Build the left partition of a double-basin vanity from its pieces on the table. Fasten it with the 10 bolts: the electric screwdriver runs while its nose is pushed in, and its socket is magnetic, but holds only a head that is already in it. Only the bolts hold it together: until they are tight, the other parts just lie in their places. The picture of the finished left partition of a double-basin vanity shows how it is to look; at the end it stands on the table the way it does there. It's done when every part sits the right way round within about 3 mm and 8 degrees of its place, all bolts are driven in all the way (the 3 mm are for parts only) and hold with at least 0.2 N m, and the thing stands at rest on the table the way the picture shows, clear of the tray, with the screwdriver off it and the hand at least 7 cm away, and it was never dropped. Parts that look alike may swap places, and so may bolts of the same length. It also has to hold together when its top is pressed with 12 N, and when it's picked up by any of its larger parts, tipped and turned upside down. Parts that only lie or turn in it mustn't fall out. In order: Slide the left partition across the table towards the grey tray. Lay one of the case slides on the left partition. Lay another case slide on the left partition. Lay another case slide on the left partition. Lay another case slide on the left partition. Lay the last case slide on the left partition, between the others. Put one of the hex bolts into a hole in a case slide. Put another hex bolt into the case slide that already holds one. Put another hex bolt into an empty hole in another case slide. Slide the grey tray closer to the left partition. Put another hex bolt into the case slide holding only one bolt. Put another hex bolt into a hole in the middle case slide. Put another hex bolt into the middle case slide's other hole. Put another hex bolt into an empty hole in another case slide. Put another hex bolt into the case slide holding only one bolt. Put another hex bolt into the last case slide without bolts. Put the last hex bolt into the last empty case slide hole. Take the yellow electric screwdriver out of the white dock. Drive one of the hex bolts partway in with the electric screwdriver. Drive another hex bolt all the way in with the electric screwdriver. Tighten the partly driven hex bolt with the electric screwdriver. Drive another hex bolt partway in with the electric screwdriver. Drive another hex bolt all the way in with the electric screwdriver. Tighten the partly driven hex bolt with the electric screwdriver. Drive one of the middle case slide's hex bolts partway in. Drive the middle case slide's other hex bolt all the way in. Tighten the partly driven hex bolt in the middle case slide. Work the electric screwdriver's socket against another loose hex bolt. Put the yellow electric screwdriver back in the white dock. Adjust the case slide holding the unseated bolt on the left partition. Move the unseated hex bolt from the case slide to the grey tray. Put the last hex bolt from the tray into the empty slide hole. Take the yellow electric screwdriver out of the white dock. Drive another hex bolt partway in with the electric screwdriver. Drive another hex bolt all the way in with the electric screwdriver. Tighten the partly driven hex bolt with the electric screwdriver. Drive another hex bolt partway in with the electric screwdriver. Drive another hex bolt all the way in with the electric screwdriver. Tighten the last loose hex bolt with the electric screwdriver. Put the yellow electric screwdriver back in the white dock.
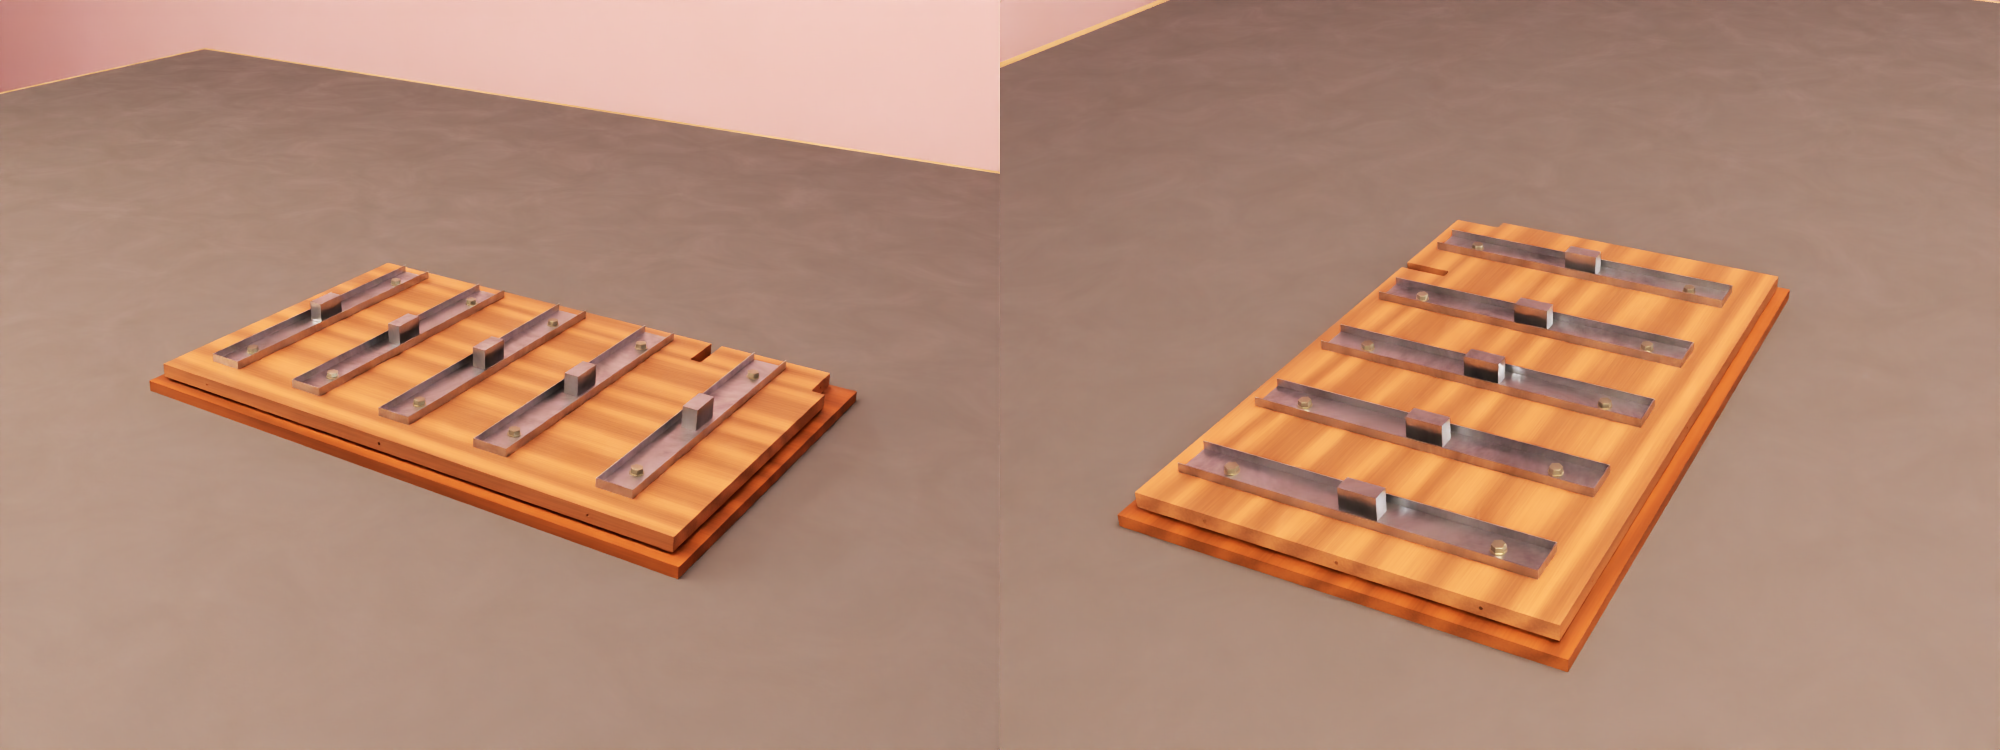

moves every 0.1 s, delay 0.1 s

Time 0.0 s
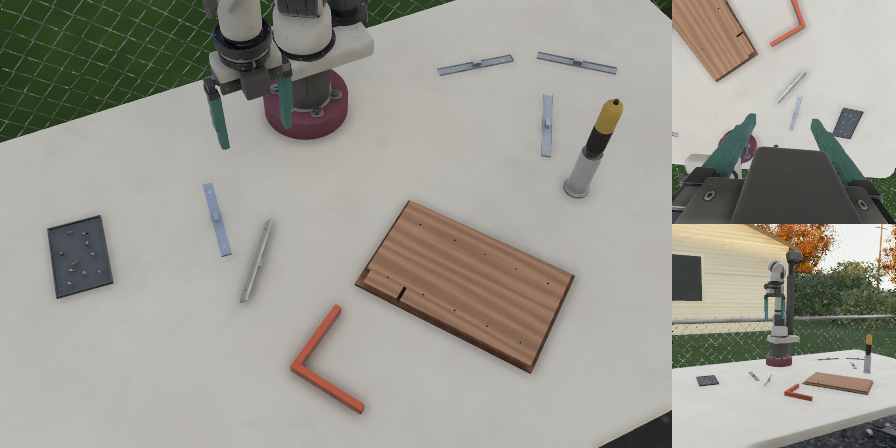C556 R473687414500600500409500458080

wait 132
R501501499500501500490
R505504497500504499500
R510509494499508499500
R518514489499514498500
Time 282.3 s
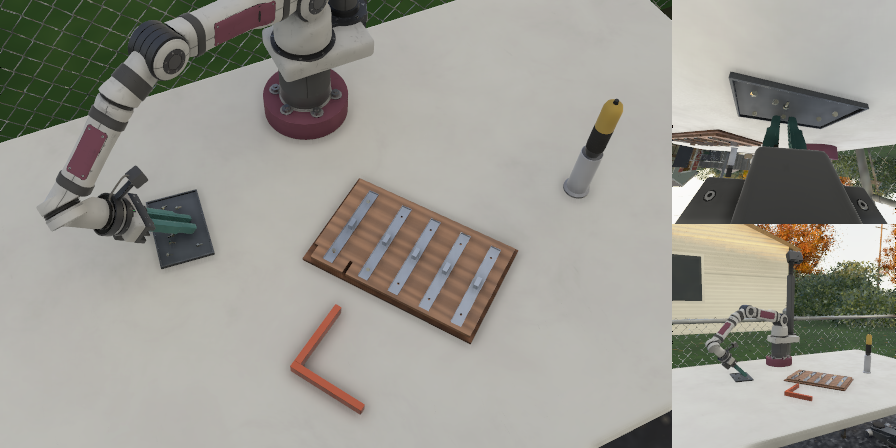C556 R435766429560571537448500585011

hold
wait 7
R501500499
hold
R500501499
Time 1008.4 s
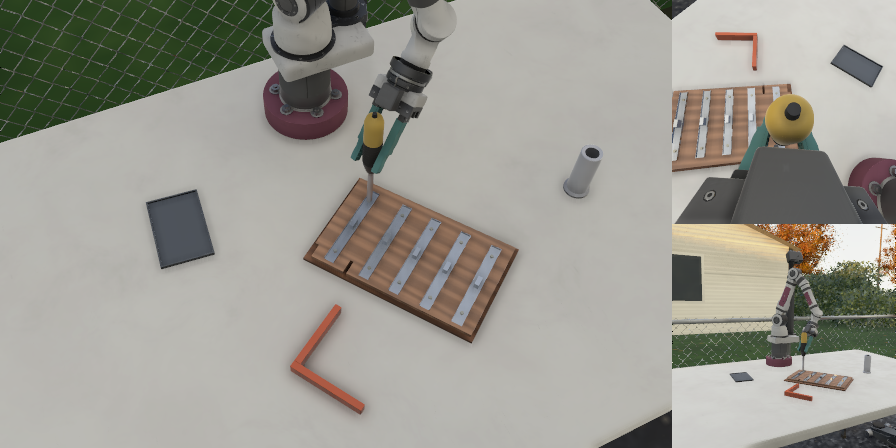C556 R513733438460578452423500564033

hold
hold
hold
hold
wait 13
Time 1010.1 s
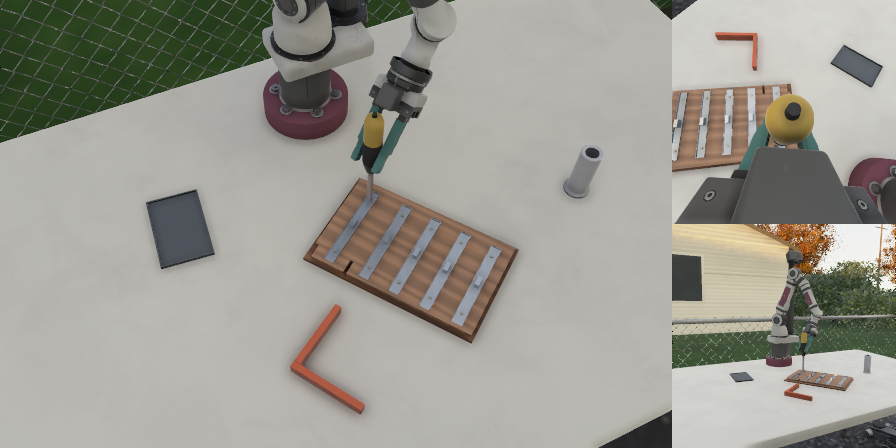C556 R513733438460578452423500564033

hold
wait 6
R501501500
hold
R500500500
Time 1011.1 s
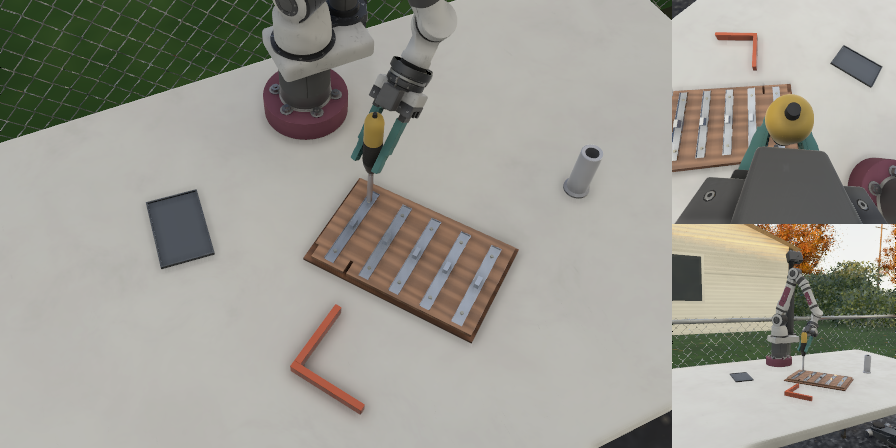C556 R513733438460578452423500564033

R500499500
R500499501
R501498501
R500497500
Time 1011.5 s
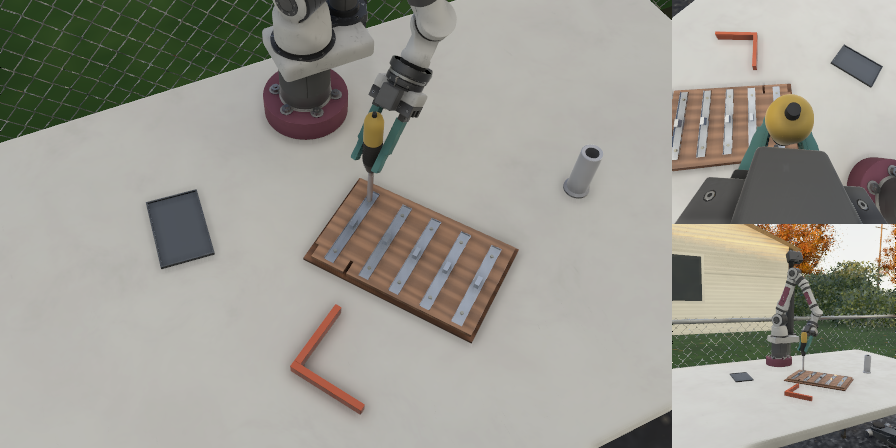C556 R513733438461579453423500564033

R500497500
R500496500
R501495500
R501494499
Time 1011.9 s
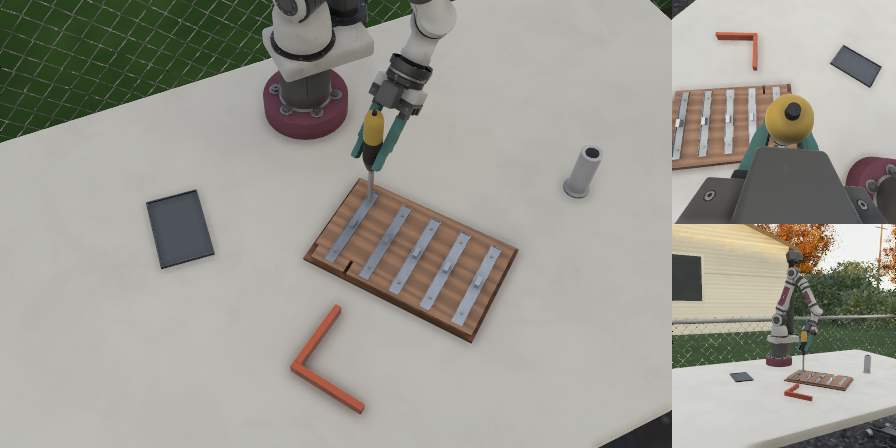C556 R513732438461579453423500564033

R500493498
hold
hold
hold
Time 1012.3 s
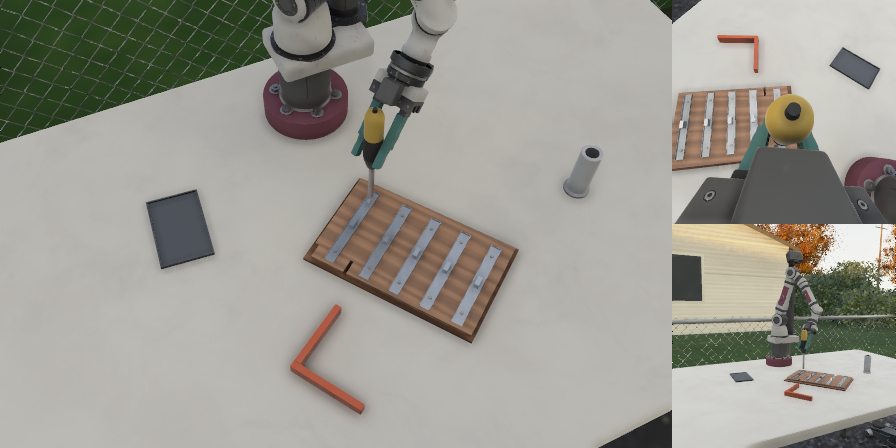C556 R513730437461579453423500564033

hold
hold
hold
hold
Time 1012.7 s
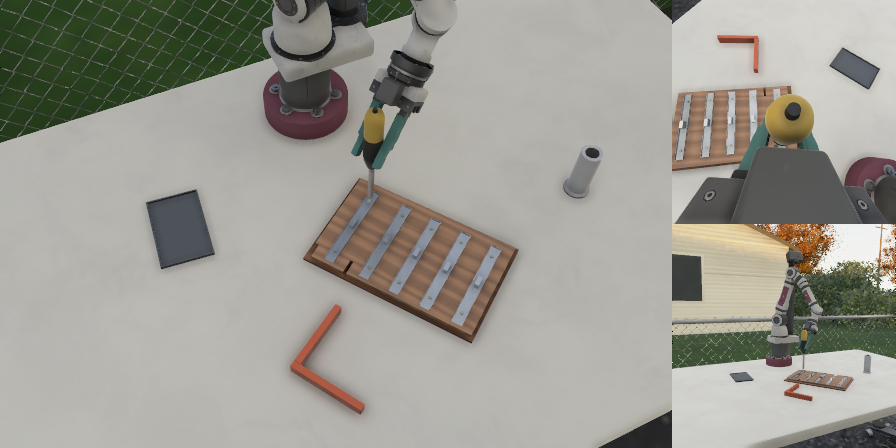C556 R513730437461579453423500564033

hold
hold
hold
hold
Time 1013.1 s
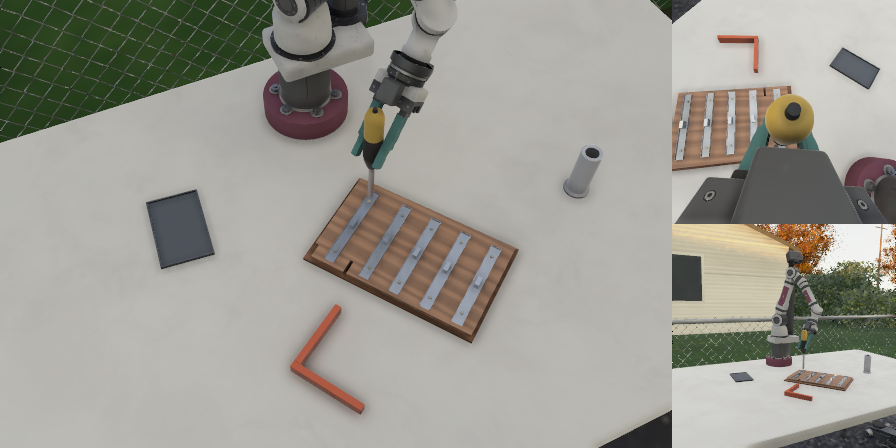C556 R513730437461579453423500564033

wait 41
R499502500
R499505500
R499505500
R500505500
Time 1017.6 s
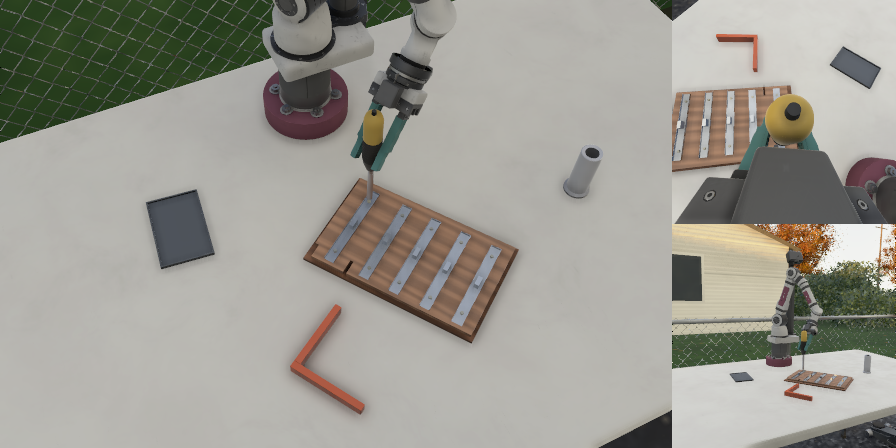C556 R512732437461579453423500564033

hold
R500502500
R500501500
hold
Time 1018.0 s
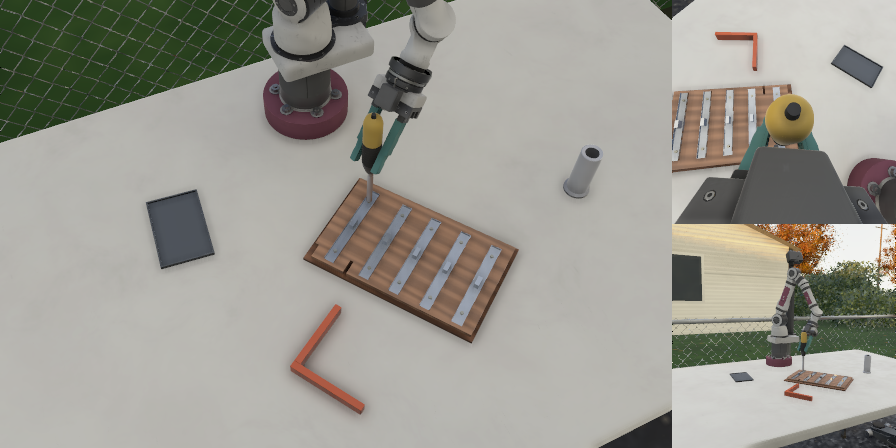C556 R512733437461579453423500564033

R500500499
hold
R499499499
R499499498
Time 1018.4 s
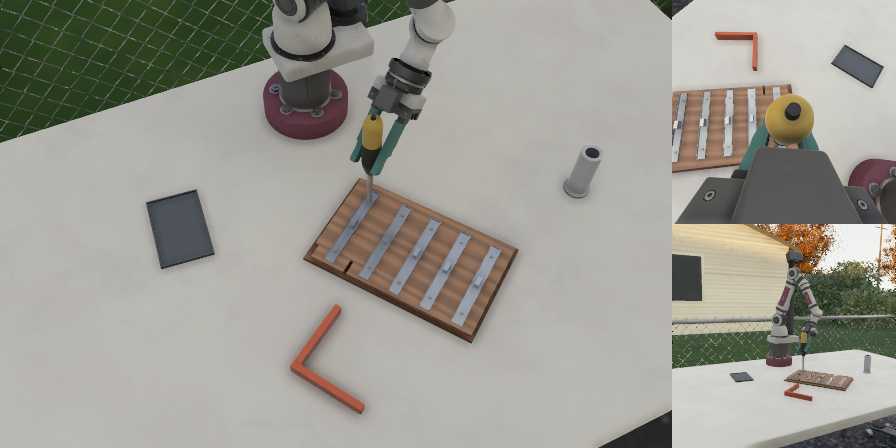C556 R512733437461579453423500564033

R498500496503500498500
R497501494506500497500
R496501492507500496500
R496501492507500496500
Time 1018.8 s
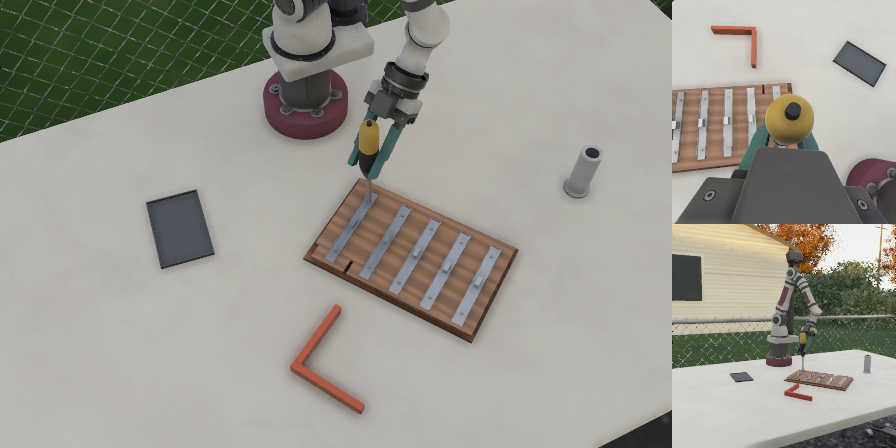C556 R511734434464584460423498564033

R496502492507500496500
R496503492507500496500
R495503492507500496500
R495503492507500496500
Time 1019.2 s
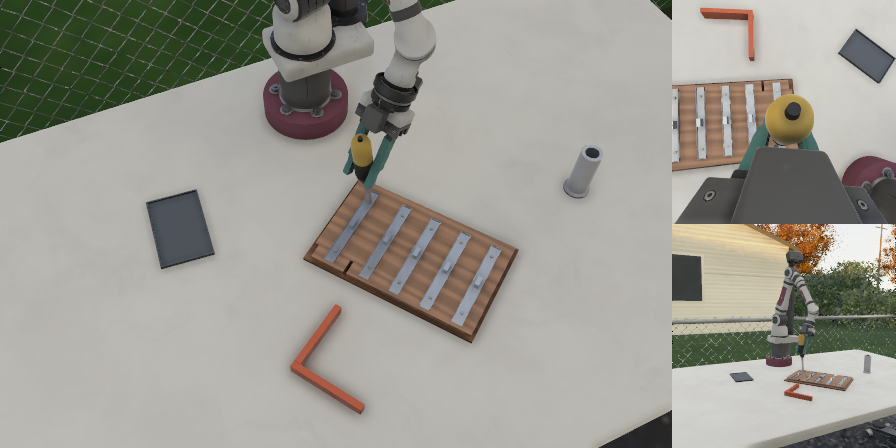C556 R509735431469590469423496564033

R496503492507500495500
R496503493507500496500
R496503493507500496500
R496504493507500496500
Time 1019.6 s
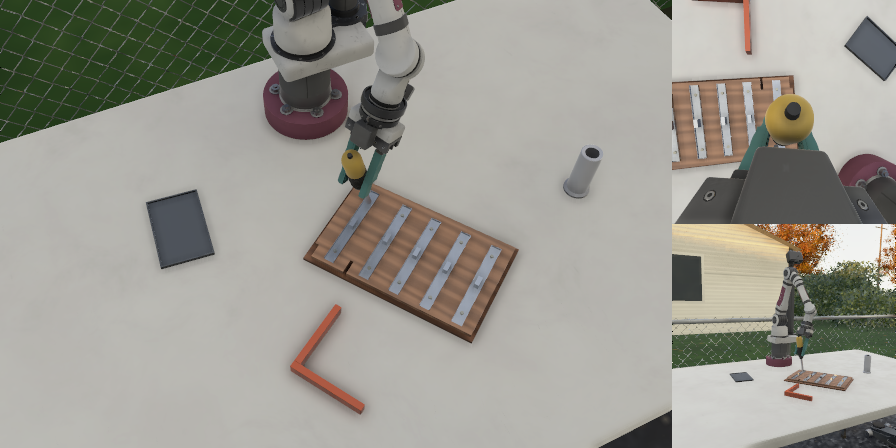C556 R507737427476595481423493563033

R497504493506500496500
R497504494505500497500
R497503496505499497500
R498502497503500498500
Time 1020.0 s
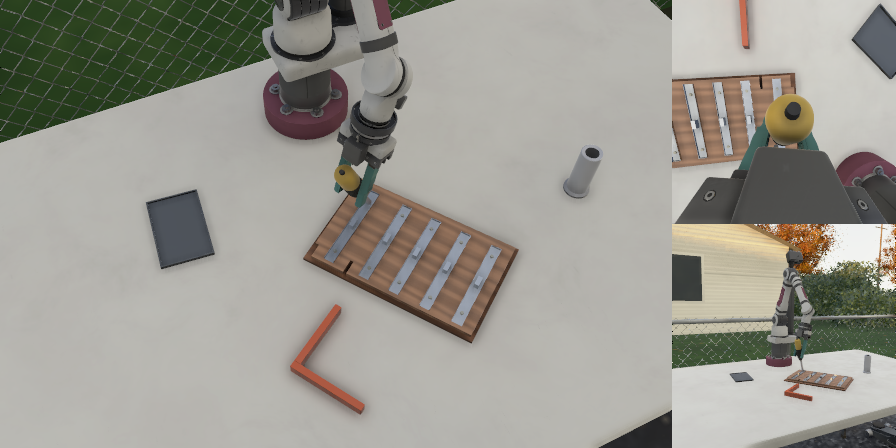C556 R506739425481598490422491562033

R499501499501500499500
hold
hold
hold
